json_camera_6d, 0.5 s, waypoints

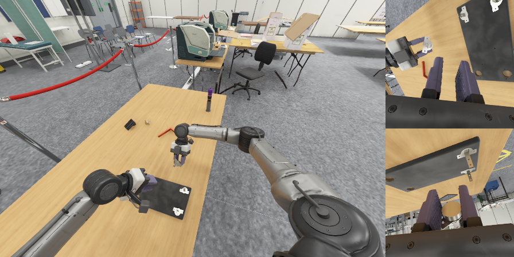R -73 179 699, -12 98 17, 93 17 -33, 28. L -166 210 498, 47 31 83, -63 77 7, 22. Base. Head -50 46. Camera 1535, 0 -69 -72
{"right": {"position": [-0.073, 0.179, 0.699], "rotation": [0.349, -0.123, 0.929, 0.929, 0.173, -0.326], "gripper": 0.028}, "left": {"position": [-0.166, 0.210, 0.498], "rotation": [0.619, 0.555, -0.556, -0.629, 0.774, 0.072], "gripper": 0.022}, "base": [0.000, 0.000, 0.000], "head": [-0.874, 0.803]}

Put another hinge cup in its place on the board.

{"right": {"position": [-0.104, 0.234, 0.601], "rotation": [0.451, 0.229, 0.863, 0.882, 0.038, -0.470], "gripper": 0.000}, "left": {"position": [-0.155, 0.216, 0.516], "rotation": [0.617, 0.552, -0.560, -0.628, 0.775, 0.071], "gripper": 0.022}, "base": [0.000, 0.000, 0.000], "head": [-0.872, 0.805]}
